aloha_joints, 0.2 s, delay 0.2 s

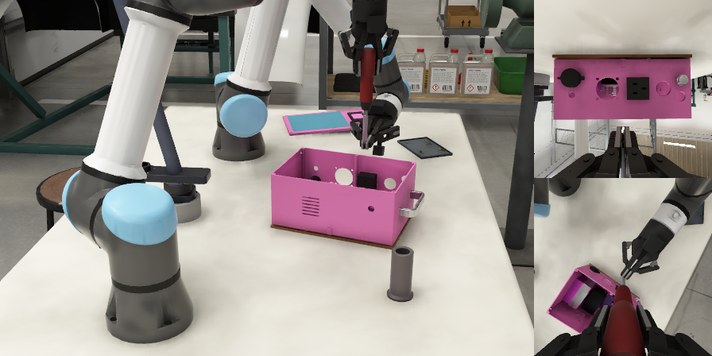R joints 47 23 66 90 89 116, 413 153 319, 0 1 -100, 94 35 0, 37. L joints -17 16 125 70 33 16, 420 176 131, -25 -95 -18, 97 -26 1, 3. Camera 427 -1422 690, -14 91 -38, 99 15 -2
[-0.289, 0.282, 2.174, 1.215, 0.572, 0.279, 0.03, 0.814, 0.401, 1.158, 1.563, 1.561, 2.023, 0.43]

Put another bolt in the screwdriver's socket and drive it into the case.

[-0.339, 0.278, 2.157, 1.195, 0.609, 0.296, 0.19, 0.808, 0.390, 1.124, 1.516, 1.564, 2.008, 0.32]
